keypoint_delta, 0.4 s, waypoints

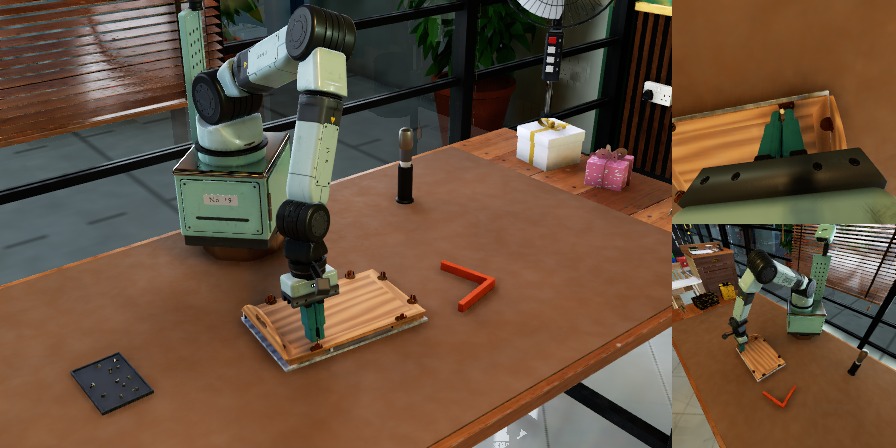R -58 826 1199, 6 99 -10, -87 0 -50, 6. Camera 875, -1 45 89, 100 2 0

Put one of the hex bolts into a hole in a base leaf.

R500506499497500498505500502
